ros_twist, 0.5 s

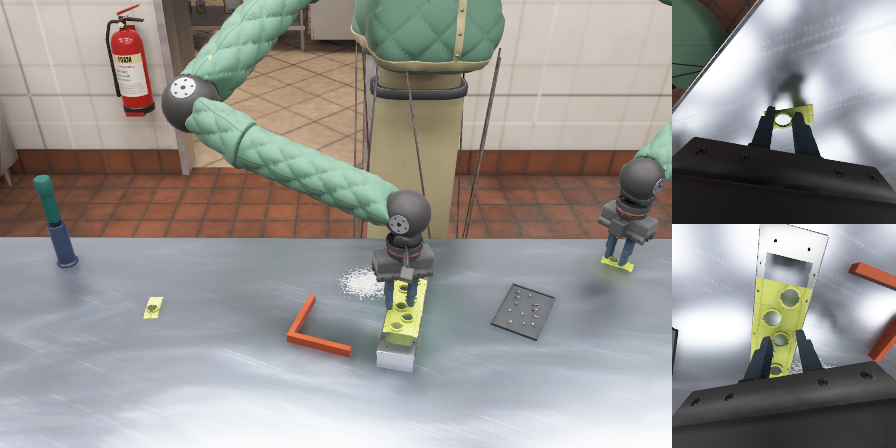R 697 -109 67, 1 -1 -100, 20 -98 1, 33. L 492 409 26, 0 -1 -100, 80 59 0, 25. Base. Camera 1618 -222 877, -83 -1 -56, -1 100 0

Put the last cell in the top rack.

right_twist: {linear: {x: -0.014, y: -0.177, z: 0.063}, angular: {x: 0.00, y: 0.02, z: 0.34}}
right_gripper: {position: 0.033}
left_twist: {linear: {x: 0.025, y: -0.161, z: 0.081}, angular: {x: 0.00, y: 0.00, z: 0.12}}
left_gripper: {position: 0.019}
cmd_vel: {linear: {x: 0.000, y: 0.000}, angular: {z: 0.000}}
